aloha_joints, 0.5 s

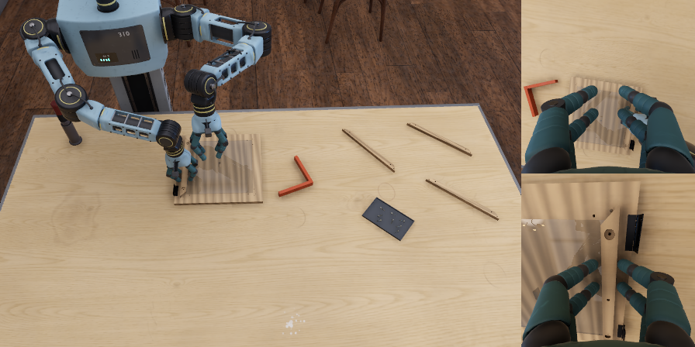R joints 74 -15 -96 55 -101 74 -11, 441 155 790, 1 8 -100, -13 -99 -8, 25, tips 19 -21 131, 19 20 131, -19 21 131, -19 -21 131. L joints 100 57 -87 102 85 -86 135, 542 256 1019, 31 0 -95, 0 -100 0, 27, tips 19 22 131, 19 -22 131, -19 -22 131, -19 22 131. Torso joints 659. Base. Camera 1338 253 1995, -57 11 -81, 18 98 1
[1.741, 0.990, -1.527, 1.773, 1.478, -1.509, 2.353, 0.25, 0.019, 0.022, 0.131, 0.019, -0.022, 0.131, -0.019, -0.022, 0.131, -0.019, 0.022, 0.131, 1.287, -0.261, -1.682, 0.957, -1.760, 1.298, -0.198, 0.22, 0.019, -0.021, 0.131, 0.019, 0.020, 0.131, -0.019, 0.021, 0.131, -0.019, -0.021, 0.131, 0.659, 0.000, 0.000, 0.000]

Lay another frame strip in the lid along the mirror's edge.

[1.696, 1.074, -1.505, 1.820, 1.530, -1.423, 2.195, 0.24, 0.019, 0.022, 0.131, 0.019, -0.022, 0.131, -0.019, -0.022, 0.131, -0.019, 0.022, 0.131, 1.340, -0.239, -1.650, 1.015, -1.736, 1.345, -0.174, 0.22, 0.019, -0.021, 0.131, 0.019, 0.021, 0.131, -0.019, 0.020, 0.130, -0.019, -0.021, 0.131, 0.659, 0.000, 0.000, 0.000]
